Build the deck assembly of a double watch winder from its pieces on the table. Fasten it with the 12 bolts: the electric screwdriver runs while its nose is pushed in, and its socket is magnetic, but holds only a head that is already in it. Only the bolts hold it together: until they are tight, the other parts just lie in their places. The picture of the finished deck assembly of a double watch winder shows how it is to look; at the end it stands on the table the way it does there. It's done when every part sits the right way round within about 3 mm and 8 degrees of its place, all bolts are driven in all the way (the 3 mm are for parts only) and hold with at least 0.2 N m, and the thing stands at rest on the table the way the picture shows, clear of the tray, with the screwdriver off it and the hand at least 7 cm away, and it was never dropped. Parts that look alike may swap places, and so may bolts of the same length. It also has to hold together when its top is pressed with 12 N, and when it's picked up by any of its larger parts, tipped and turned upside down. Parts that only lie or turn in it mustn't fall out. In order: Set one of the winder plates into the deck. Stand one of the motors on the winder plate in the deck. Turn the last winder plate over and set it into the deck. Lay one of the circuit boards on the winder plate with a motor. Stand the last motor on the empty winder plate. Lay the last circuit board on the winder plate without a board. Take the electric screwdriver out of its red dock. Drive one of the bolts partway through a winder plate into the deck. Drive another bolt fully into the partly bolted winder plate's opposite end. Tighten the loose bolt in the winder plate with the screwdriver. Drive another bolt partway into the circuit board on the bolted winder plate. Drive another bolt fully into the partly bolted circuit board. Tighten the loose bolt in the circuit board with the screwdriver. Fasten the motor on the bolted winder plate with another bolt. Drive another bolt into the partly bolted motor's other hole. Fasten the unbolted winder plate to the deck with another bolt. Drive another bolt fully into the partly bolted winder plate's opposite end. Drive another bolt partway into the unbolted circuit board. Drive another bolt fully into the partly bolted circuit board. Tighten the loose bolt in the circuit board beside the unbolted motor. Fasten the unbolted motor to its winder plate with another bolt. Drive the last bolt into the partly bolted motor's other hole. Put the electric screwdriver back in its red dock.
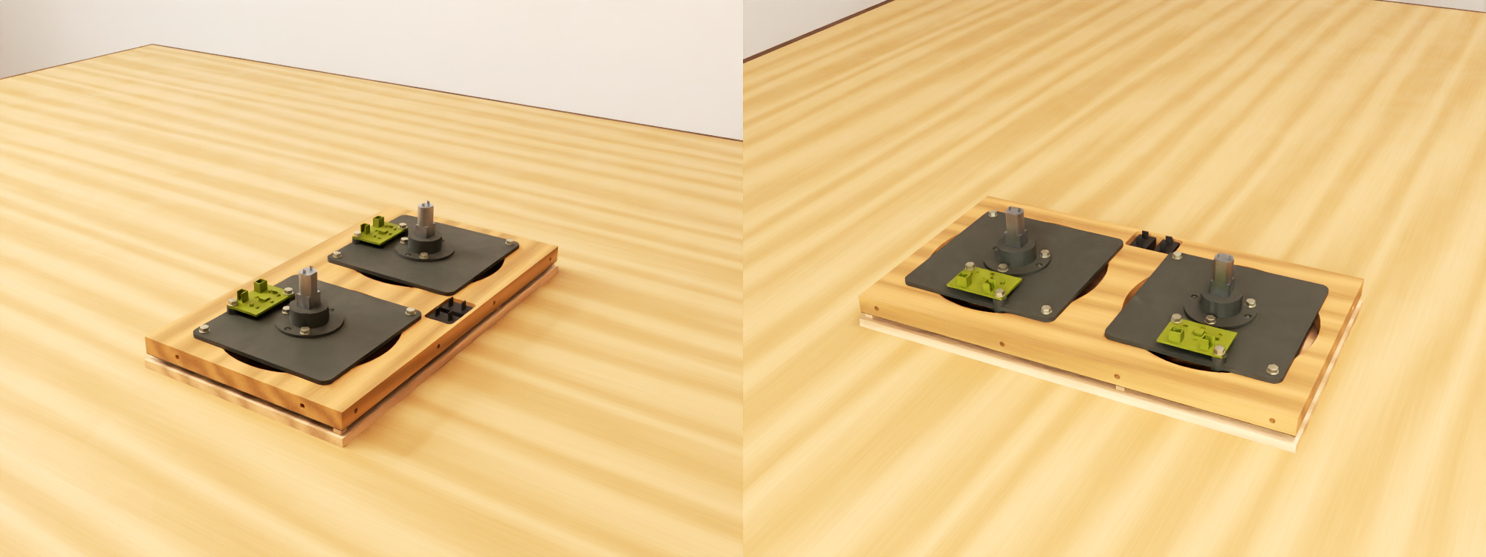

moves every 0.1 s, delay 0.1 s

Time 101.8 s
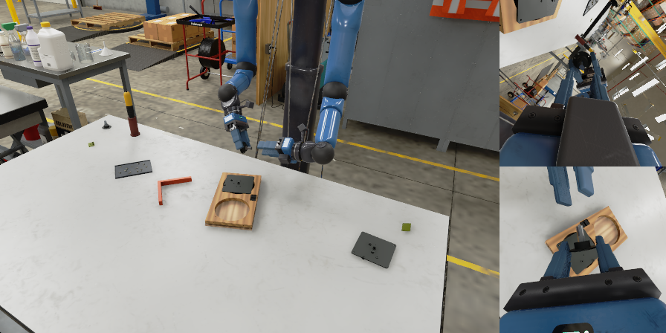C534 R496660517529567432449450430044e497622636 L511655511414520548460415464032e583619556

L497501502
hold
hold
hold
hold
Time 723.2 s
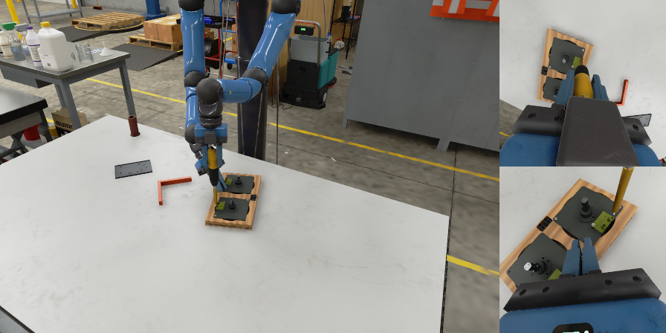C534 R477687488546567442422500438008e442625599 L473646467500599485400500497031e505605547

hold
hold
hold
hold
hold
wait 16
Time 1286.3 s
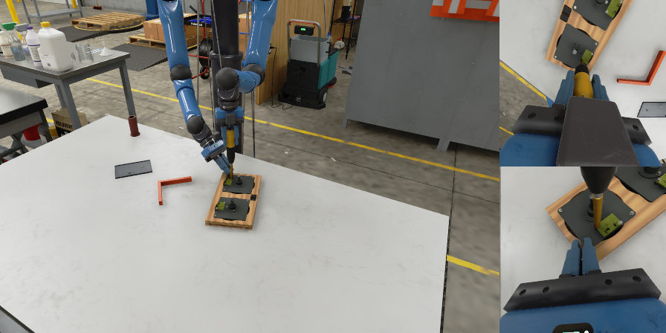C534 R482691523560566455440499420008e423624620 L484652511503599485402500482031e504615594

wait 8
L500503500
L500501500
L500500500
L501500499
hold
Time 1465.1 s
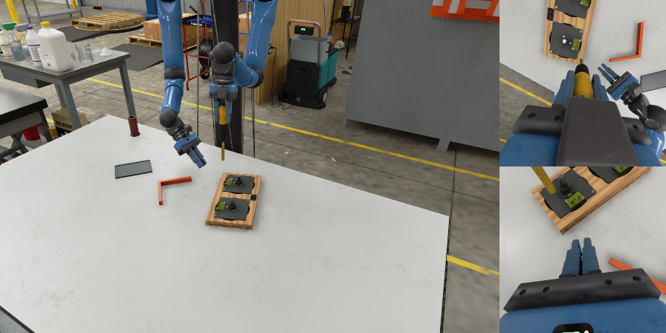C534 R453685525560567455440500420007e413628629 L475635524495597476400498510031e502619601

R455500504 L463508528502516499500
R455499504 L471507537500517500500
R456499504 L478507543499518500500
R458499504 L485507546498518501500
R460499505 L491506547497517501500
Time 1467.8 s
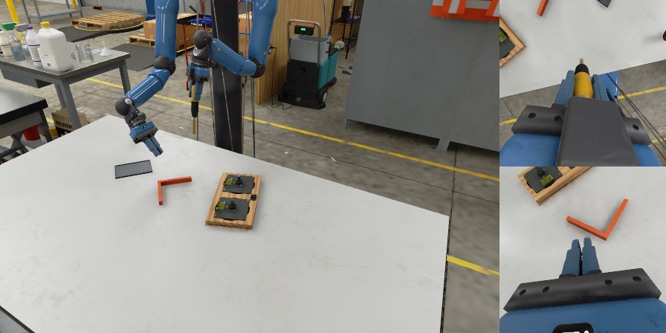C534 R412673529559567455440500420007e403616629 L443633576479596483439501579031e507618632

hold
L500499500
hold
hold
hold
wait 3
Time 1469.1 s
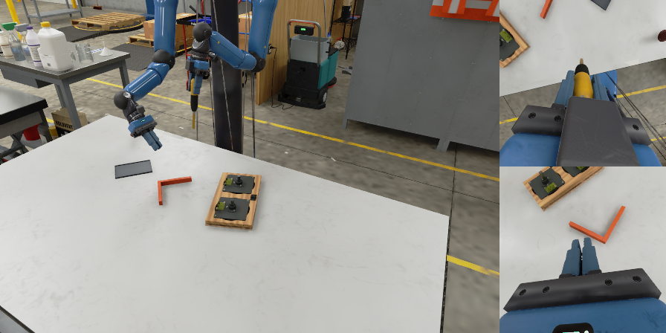C534 R412666529559567455440500420007e403609629 L443626576479596483439501579031e507611632

R500481500e500479499 L500480500e501479501
R500488500 L500487500
hold
hold
hold
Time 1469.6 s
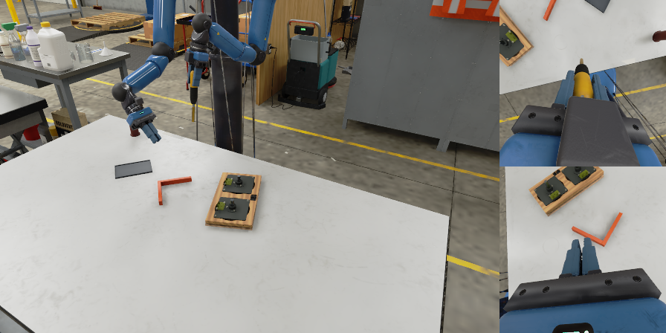C534 R412659529559567455440500420007e403602629 L443619576479596483439501579031e506603632

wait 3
R500500500
hold
hold
B498495492
B495485478
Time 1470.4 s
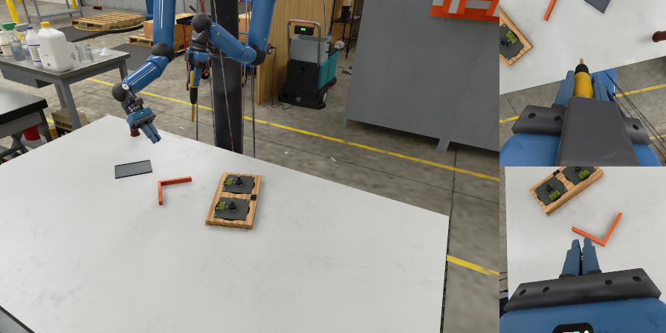C534 R412659529559567455440500420007e403602629 L443619576479596483439501579031e506603631

B491474464
B488468454
B487466451
B489469455
B492477466
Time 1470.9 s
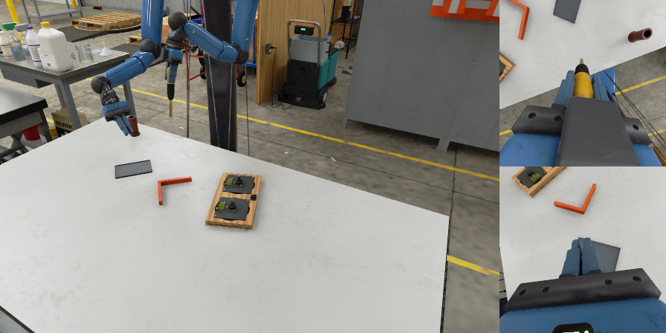C534 R376659547552567446428500430007e386602645 L413619588477596486452501588031e488603633

B495488480
B498494489
B499489483
B498477467
B496467455
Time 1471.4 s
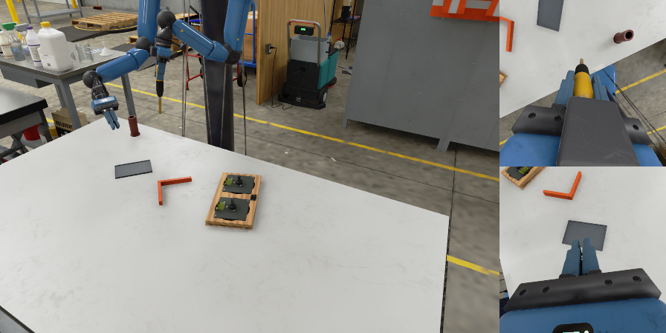C534 R361659557546568443423499437007e375602655 L402619595475596489460500592031e477603635

B495462449
B495464451
B496472461
B497484477
L513498494501500502500
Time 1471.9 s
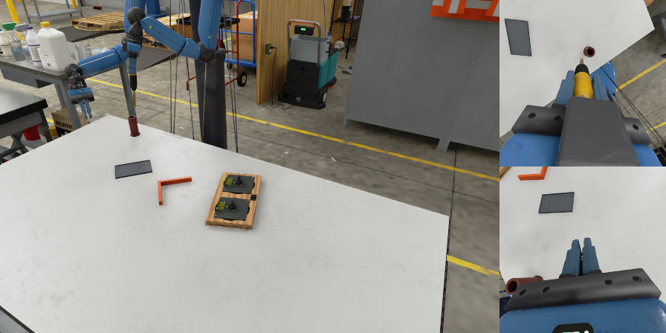C534 R321659585537566435413500451007e355602679 L367619615476597492476502597031e450603639

hold
L504499496
hold
hold
hold
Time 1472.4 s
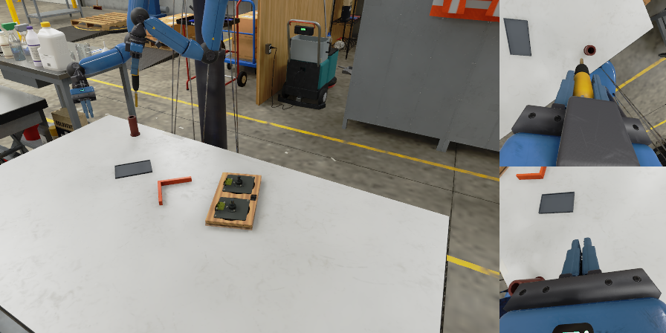C534 R325659582536567435413500451007e356602678 L372619613474596493476500597031e452603639

hold
hold
hold
hold
B500500500
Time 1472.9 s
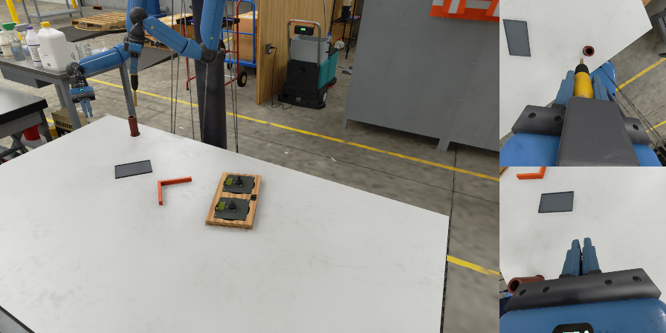C534 R324659583536567435413500451007e355602678 L371619614474596493476500597031e451603639

hold
hold
L498500501
L492506502501500498500
L484513504502500495500
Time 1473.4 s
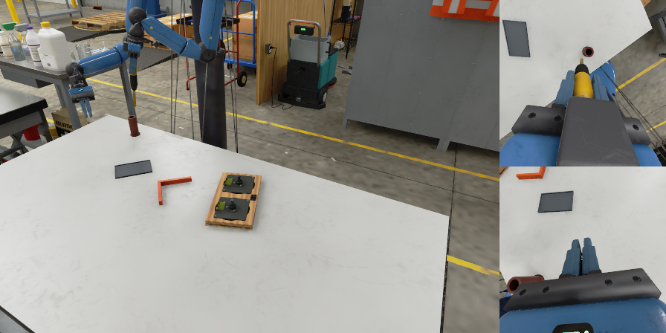C534 R323659584536567435413500451007e355602678 L369620614475596493476501597031e451603639

L477518505502500494500
L474519506502500494500
L479515505501500495500
L486509503501500497500
L494503502
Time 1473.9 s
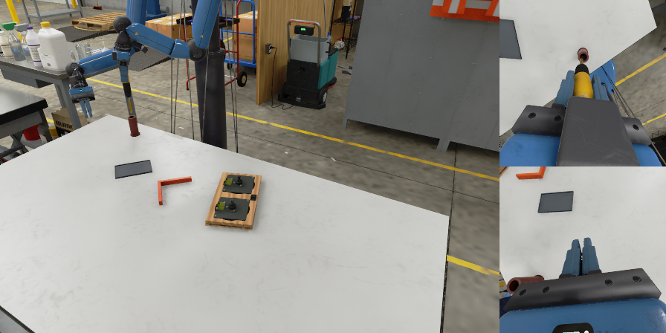C534 R323659583536567435413500451007e356602678 L358629616485599496476500597031e440601637

hold
L502499500500501500500
hold
hold
hold
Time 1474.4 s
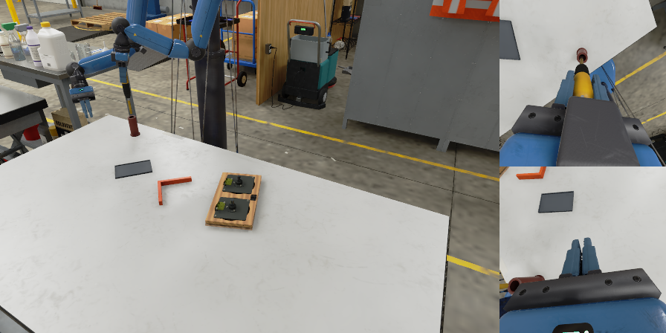C534 R324659583536567435413500451007e356602678 L357630617486599497477500597031e438600637

hold
hold
L501498500
hold
hold
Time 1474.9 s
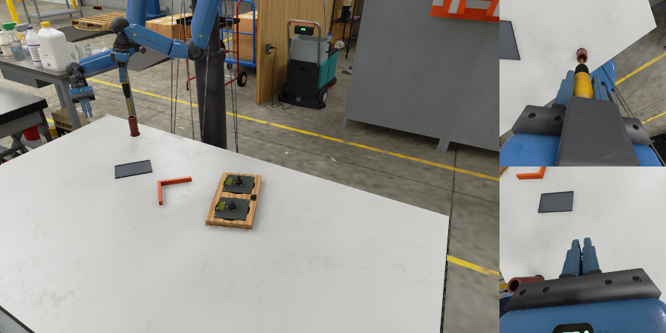C534 R324659583536567435413500451007e355602678 L357630617486599497477500597031e438600637

hold
hold
hold
hold
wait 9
L500504501
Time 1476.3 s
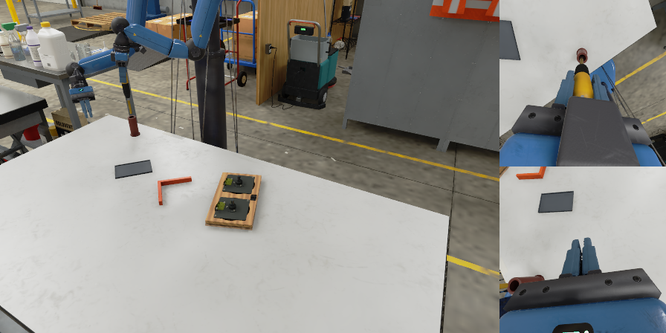C534 R324659583536567435413500451007e355602678 L357630617486599497477500597031e438600637

L500514502
L500522502
L500526500
L501527499
L501527500
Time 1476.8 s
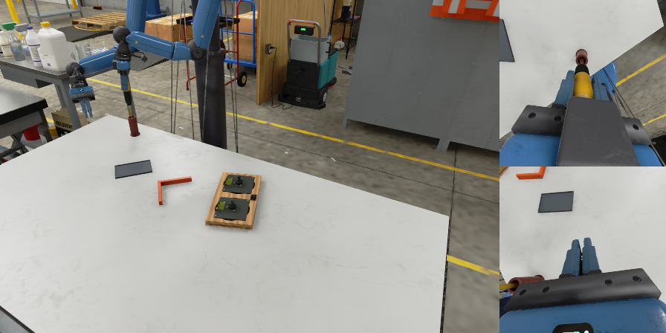C534 R324659583536567435413500451007e355602678 L357641617486599497477500597031e440601638

L501525501
L501520501
L501513501
L500505501
hold
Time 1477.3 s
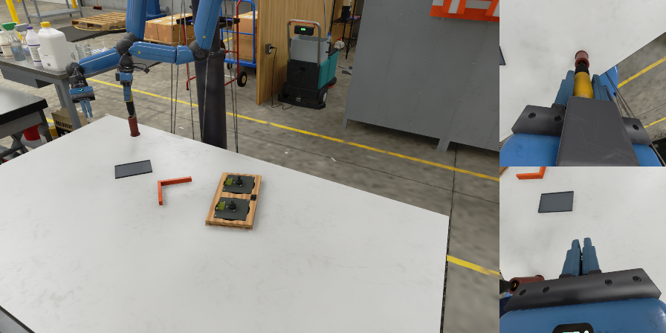C534 R324659583536567435413500451007e355602678 L357652617486599497477500597031e442601638

hold
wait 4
L501500500
L500502500
L500504500
L500504500
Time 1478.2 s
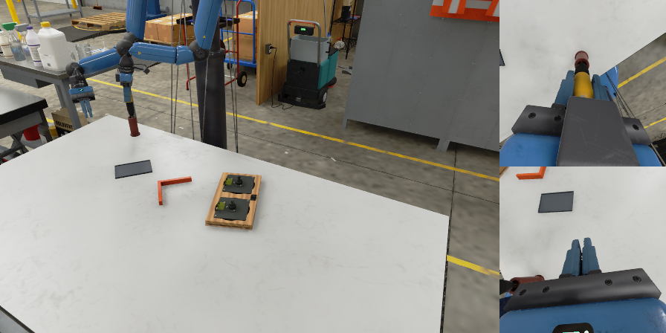C534 R324659583536567435413500451007e355602678 L357654617486599497477500597031e442601638

L500504500
L500503500
L500503500
L500503499
L500504499
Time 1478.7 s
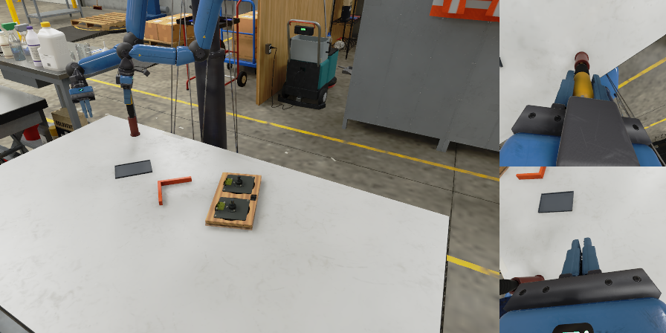C534 R324659583536567435413500451007e355602678 L357656617486599497477500597031e442601638

L500504500
L500503500
hold
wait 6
L501501499499499499525
hold
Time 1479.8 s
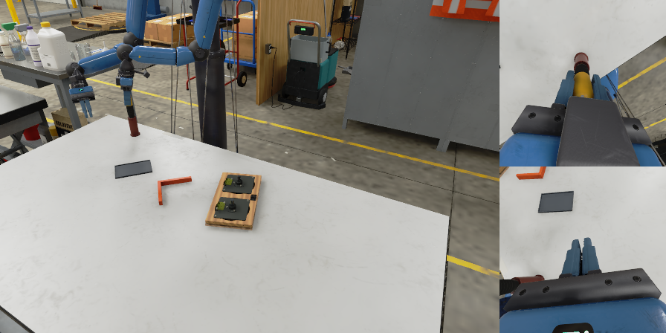C534 R323659583536567435413500451007e355602678 L356658617486599498477499597031e442601638

hold
hold
hold
hold
hold
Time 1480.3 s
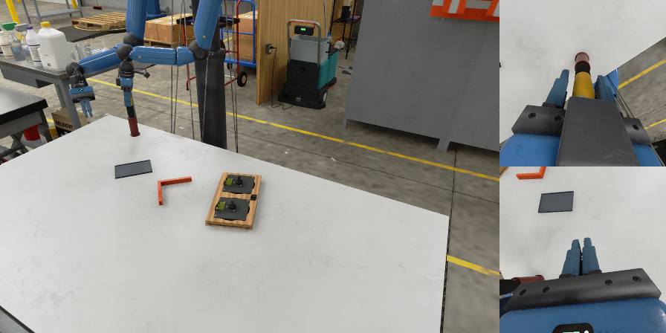C534 R324659583536567435413500451007e355602678 L357658617486599497476500597056e442601638

L500499501
hold
hold
L500494500
L501483500
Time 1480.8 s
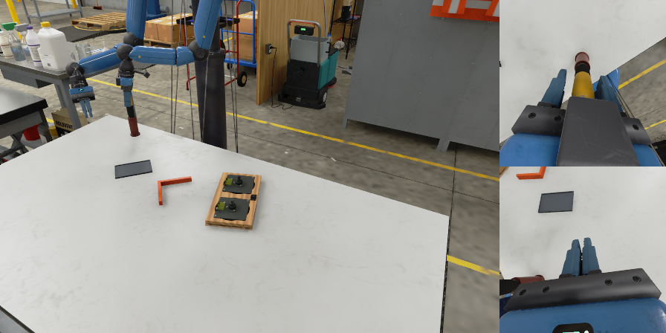C534 R324659583536567435413500451007e355602678 L357657617487599497476500597056e442601638

L500473500
L499465500
L499463500
L500466499
L501472499
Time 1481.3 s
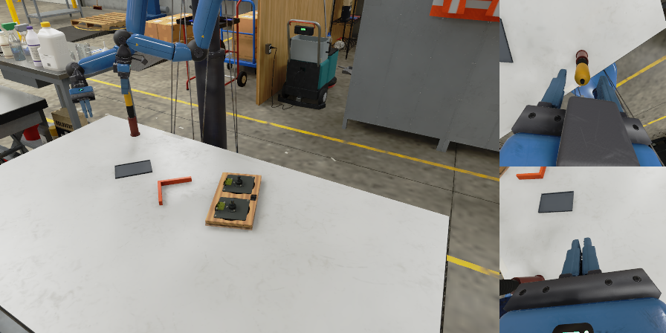C534 R324659583536567435413500451007e355602678 L356641617486599497476500597056e440601638

L501479500
L501487501
hold
L500499500
hold
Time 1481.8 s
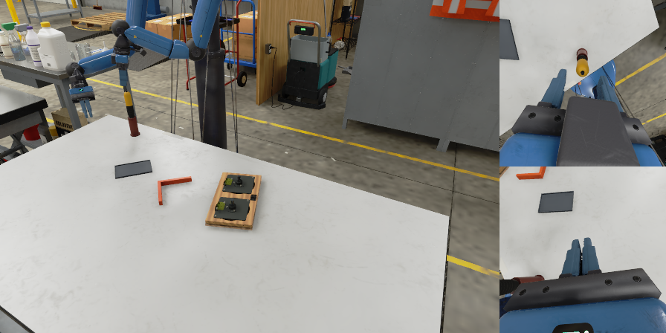C534 R324659583536567435413500451007e355602678 L357633617486599497476500597056e438600637

hold
hold
hold
hold
hold
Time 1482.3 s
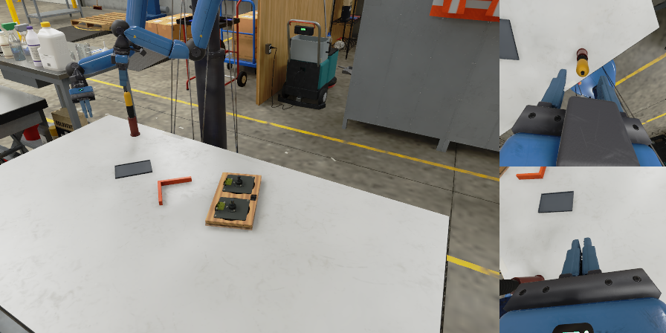C534 R324659583536567435413500451007e355602678 L357633617486599497476500597056e438600637

hold
hold
hold
hold
hold
